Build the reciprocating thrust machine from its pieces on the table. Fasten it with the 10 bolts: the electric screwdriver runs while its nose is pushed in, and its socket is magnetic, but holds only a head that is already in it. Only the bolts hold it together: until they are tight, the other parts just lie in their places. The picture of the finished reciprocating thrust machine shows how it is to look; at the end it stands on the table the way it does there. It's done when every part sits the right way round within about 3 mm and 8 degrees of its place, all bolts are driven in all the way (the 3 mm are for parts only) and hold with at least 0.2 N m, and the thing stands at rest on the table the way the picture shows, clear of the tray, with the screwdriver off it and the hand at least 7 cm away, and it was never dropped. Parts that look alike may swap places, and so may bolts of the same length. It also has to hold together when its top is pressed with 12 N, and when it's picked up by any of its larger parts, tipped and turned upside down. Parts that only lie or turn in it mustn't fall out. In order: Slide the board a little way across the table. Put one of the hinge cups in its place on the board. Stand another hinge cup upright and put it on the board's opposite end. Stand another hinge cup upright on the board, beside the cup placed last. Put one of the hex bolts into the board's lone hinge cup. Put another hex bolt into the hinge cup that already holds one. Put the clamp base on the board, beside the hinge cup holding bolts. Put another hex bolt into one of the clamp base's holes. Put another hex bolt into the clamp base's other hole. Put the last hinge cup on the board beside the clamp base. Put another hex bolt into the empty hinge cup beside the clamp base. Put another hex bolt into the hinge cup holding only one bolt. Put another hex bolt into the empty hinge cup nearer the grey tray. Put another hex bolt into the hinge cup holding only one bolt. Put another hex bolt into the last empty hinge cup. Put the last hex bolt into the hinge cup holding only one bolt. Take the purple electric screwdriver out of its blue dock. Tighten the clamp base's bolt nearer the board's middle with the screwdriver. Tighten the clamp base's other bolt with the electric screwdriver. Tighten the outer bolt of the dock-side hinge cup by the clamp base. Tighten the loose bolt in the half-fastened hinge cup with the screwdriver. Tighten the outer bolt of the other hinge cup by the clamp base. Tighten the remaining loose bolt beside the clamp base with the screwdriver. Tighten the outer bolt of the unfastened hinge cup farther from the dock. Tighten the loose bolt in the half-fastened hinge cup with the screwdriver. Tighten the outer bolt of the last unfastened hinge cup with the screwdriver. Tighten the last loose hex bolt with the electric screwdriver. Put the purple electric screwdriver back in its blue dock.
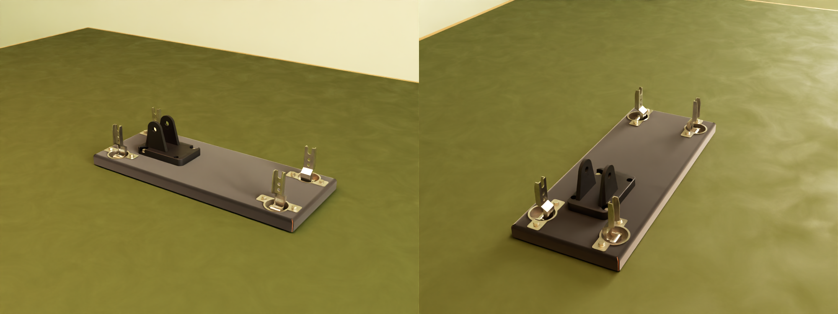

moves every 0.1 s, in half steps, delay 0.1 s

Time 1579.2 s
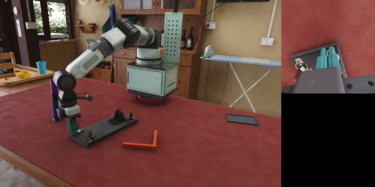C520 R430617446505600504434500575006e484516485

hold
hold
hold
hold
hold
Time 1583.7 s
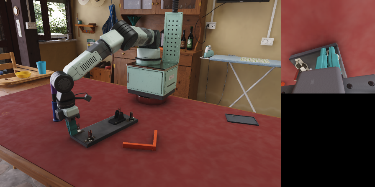C520 R430617446507600507434500575006e481518486

R500500500
hold
hold
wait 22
R499500502504502495500
R499500502508502490500
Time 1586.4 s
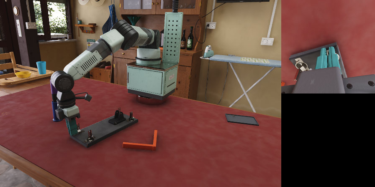C520 R430617446507599507434500575006e482518486

R497498501503500497500
R498498499492500510500
R501498498489500513500
hold
R500500500
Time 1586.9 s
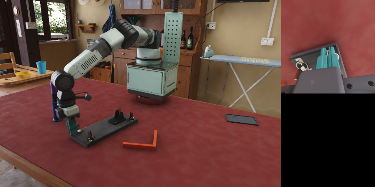C520 R430617446506600505434500575005e483516485

hold
hold
hold
hold
hold
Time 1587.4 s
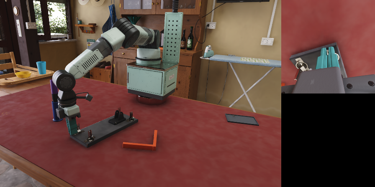C520 R430617446505600505434500575004e483516485

hold
hold
R500502500497500501500
R498502499497500503500
R500502500
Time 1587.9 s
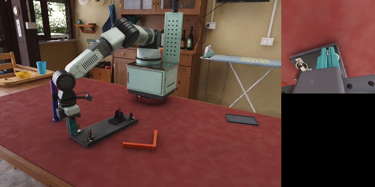C520 R430617446505600504434500575004e483515485

R500504500
hold
R503502499501500498500
R503502499503500497500
R502502501504500495500
